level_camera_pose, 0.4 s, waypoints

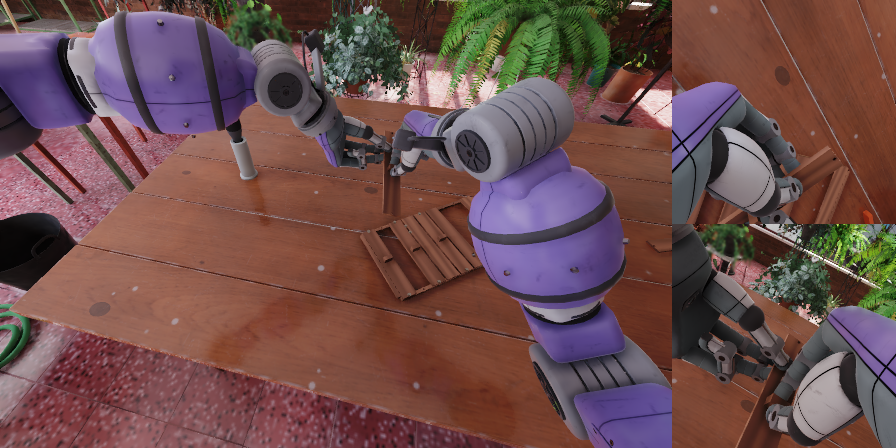R 102 282 363, -21 94 26, 7 -25 97, 0, tips 16 38 123, 16 57 124, 6 45 63, -11 43 56. L 87 280 408, 96 29 2, 28 -88 -39, 0, tips 17 -40 123, 23 -55 125, 7 -54 124, -10 -43 55. Base. Head 13 50. Camera 480, 0 77 64, 100 0 0
R526570341479594526507475597000t500500500i500500500m500500500r500500500 L522570352596529502528412461000t500500500i500500500m500500500r500500500 B500500500 E500500

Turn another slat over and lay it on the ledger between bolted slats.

R525571341t501506498i501494498 L522570352596529502528412461001t500501500i500499500m500499500r500501500 E499500
